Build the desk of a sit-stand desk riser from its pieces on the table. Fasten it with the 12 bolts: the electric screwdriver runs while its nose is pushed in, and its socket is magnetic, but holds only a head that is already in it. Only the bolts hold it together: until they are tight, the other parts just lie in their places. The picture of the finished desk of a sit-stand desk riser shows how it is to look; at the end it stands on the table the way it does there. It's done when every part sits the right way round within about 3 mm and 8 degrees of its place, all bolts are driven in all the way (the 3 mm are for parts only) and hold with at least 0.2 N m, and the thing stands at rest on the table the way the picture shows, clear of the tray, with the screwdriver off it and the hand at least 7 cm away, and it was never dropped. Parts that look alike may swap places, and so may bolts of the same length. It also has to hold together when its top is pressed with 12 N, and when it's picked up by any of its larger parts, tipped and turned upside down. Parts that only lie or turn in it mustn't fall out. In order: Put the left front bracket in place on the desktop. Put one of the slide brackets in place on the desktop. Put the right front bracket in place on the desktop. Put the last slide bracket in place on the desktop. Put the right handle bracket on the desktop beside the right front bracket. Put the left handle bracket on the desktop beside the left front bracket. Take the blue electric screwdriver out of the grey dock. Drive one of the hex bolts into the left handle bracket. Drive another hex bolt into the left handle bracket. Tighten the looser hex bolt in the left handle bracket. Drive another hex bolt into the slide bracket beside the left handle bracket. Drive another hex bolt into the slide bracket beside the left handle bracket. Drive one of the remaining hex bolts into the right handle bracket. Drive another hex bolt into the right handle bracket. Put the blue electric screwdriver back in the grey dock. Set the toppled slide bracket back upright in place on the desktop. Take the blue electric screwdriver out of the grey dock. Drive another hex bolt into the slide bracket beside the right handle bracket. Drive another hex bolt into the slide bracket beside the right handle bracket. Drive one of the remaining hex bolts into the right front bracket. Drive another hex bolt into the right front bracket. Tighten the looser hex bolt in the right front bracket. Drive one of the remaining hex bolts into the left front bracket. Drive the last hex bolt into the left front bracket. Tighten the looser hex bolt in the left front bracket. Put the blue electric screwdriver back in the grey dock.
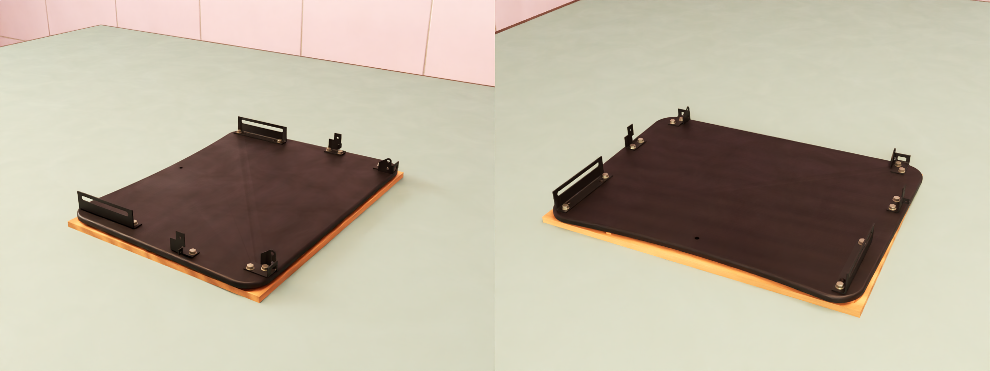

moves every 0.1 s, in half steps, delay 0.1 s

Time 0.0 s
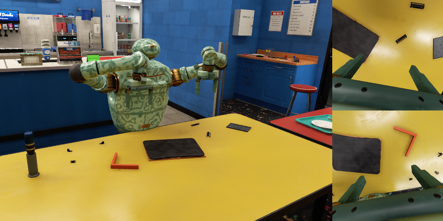C518 R472598571500600499414499449110e401558568 L561593631499600501585500553110e591556696

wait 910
R500502500e499492502
L500502500
Re497486503 Le499488504
hold
Re495482505 Le499482504
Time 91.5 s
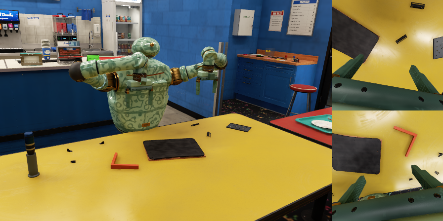C518 R472598571499600500414499449110e401556568 L561593631499600501585500553110e591555696

Re495480505 Le500482506
Re496476507 Le500480506
Re497478505 Le499482504
Re498478507 Le497482505
Re498478507 Le497482505
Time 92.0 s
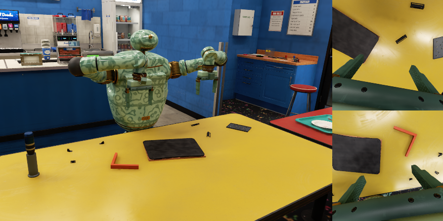C518 R472598571499600500414499449110e400550570 L561593631499600501585500553110e590550697

Re498478507 Le497480505
Re498476507 Le497478505
Re498478507 Le497480505
R499500502e498480507 Le495480505
Re500480506
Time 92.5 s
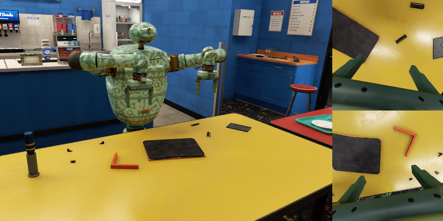C518 R472598571499600500414499449110e399544572 L561593631499600501585500553110e590545698

Re500480506
L499498502
Re500486506
R500498500
R500494500e500484506 L500494500
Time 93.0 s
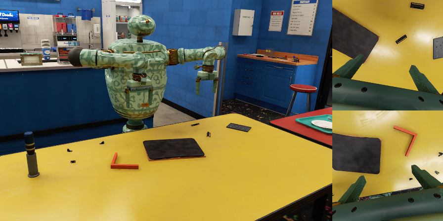C518 R472598571499600500414499449110e399539573 L561593631499600501585500553110e589540699

hold
hold
hold
hold
hold
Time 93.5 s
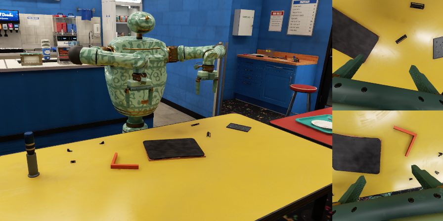C518 R472598571499600500414499449110e399537574 L561593631499600501585500553110e588538699

hold
hold
hold
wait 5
L498500501500502500500
L493504498498504501500
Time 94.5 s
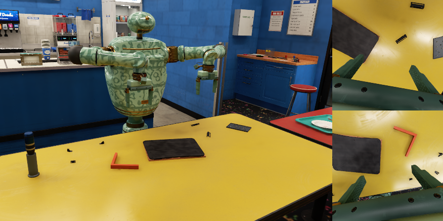C518 R472598571500600500414499449110e399537574 L561593631499600501585500553110e588538700

L490510494498508501500e500518494
L485516492496512501500
L482520488494516502500e501536489
L480522487494518502500e501546487
L477526483492520502500e497552490
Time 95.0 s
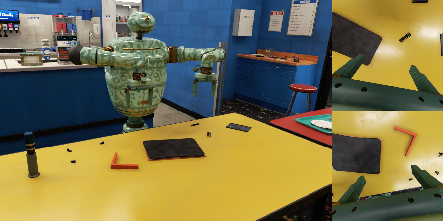C518 R472598571500600500414499449110e399538573 L557597629498600498590503543110e588543698

L474528482490522503500e495558491
L473534484488522503500e495566495
L475536484486522504500e492574500
L477534483485520504500e487576506
L478536489485516504500e482580511
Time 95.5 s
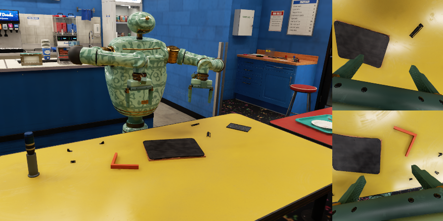C518 R472598571500600500414499449110e399537574 L550605624494599489597509523110e587560696

L486536493485514504500e478584518
L493536496485510504500e476584525
L502538501486506502500e471582533
L511540510487502499500e467578540
L519542518489498499500e463574547
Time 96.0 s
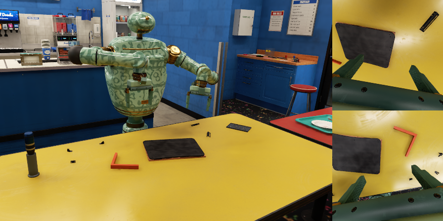C518 R472598571500600500414499449110e399537574 L549616623489596476598514512110e581583701

L526544526491494496500e460568552
L534544532495492495500e459560555
L538544540497492495500e459552557
L540544547500490492500e459544557
L539542554504488491500e461536554
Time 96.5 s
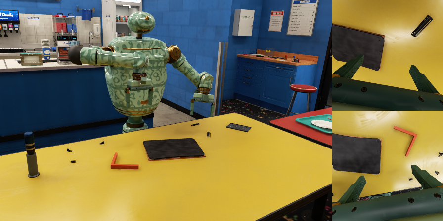C518 R472598571500600500414500449110e399537574 L558628632493595470598512517110e570600715

L538538556504488491500e464528551
L535534555506490490500e467522546
L532528549506490492500e471514539
L524522543506492492500e478510533
L518518537507494494500e484508525
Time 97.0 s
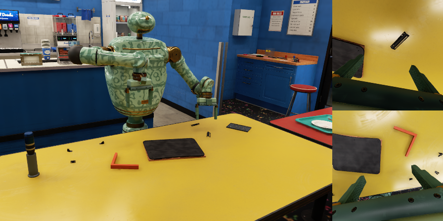C518 R472598571500600500414500449110e399537574 L567638646504596474596504527110e560607729

L513512525
L507504512501498498500
hold
hold
hold
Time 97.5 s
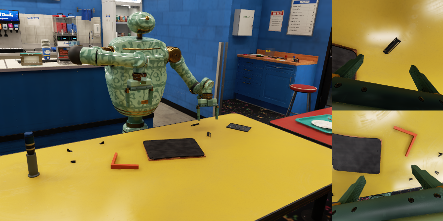C518 R472598571500600500414499449110e399537574 L570640651507597476596500530110e558608734

hold
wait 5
R501500504502500499500
R503502512505502497500
R508506521509502494500
R511510534516504491500
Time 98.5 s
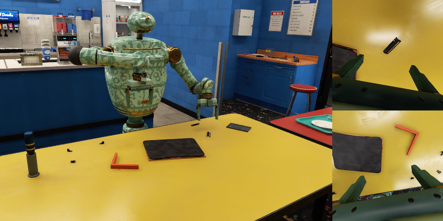C518 R473598573501600502414502450110e399538573 L570640651507597476596500529110e558608734

R516512545524508489500
R521512556529510486500e492528500
R524508568535512484500
R527500576541516483500
R528494581549520481500
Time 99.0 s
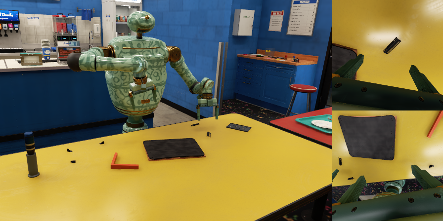C518 R478601588514595528411524461110e398545573 L570640651507597476596501529110e557608734

R531482585556524479500e476550504 L500500500
R531468585561530481500
R531454579568534484500
R531438568574538484500
R531426552580542489500
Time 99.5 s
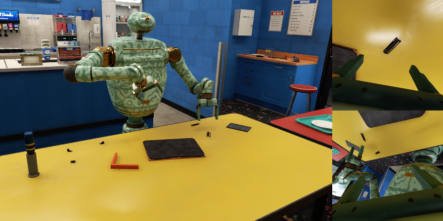C518 R487594611541563566413549508110e392559575 L570640651507597476596500529110e558608734

R533414530585546494500
R538406504592550496500
R546404477599554500500
R551412449601554506500
R551424428602552508500
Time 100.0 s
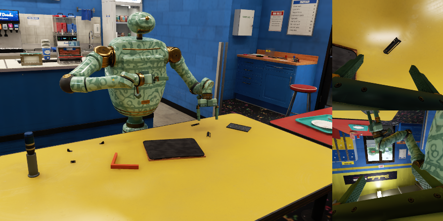C518 R498570614576502565435512575110e384574581 L570640651507597476596501529110e558608734

R547440413602550508500
R542458402604546509500
R534476394606542509500
R525498392606540509500
R515520393608540508500
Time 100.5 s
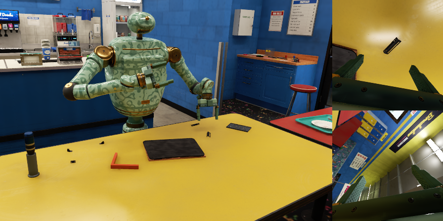C518 R509557589595472512472430566110e385585586 L570640651507597476596500529110e558608734

R504542398607538506500e520546528
R494564408607538504500
R483580420605538505500e516542529
R472598433603538505500
R459610447599540507500
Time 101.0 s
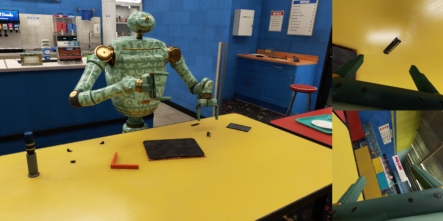C518 R509572564591495459487403481110e389597593 L570640651507597476596500529110e558608734

R446618461595542508500e503532532
R433622474590542511500
R420624488586542512500e488526532
R409620502578544514500
R402612512571542518500e480520534
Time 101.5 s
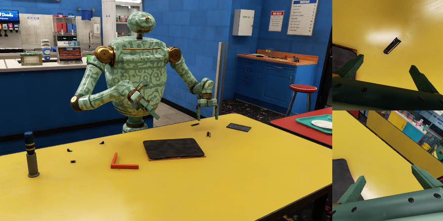C518 R491604555570547445472448419110e388605602 L570640651507597476596501529110e558608734

R397602517565540520500e476514535
R395590524557538520500e473510532
R398578529551536521500e472506528
R405564532545532521500e474504526
R411550530538528519500e475502523
